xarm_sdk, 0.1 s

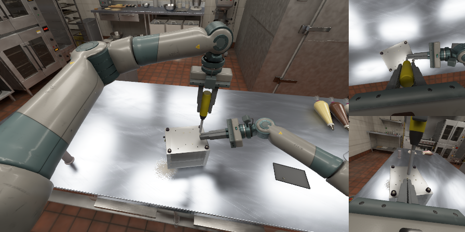R 596 -50 183, 0 93 -37, 100 0 0, 2. L 597 -37 350, 0 0 -100, 0 -100 0, 32. Camera 139 11 740, 71 11 -69, 15 -99 0
right.set_servo_cartesian([596.4, -50.3, 182.9, -179.3, -68.0, 89.4])
right.set_gripper_position(11)
left.set_servo_cartesian([597.3, -36.8, 350.4, 179.9, -0.1, 0.0])
left.set_gripper_position(213)

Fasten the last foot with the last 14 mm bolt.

right.set_gripper_position(0)
left.set_servo_cartesian([597.0, -37.2, 348.4, 179.9, -0.1, 0.0])
left.set_gripper_position(150)
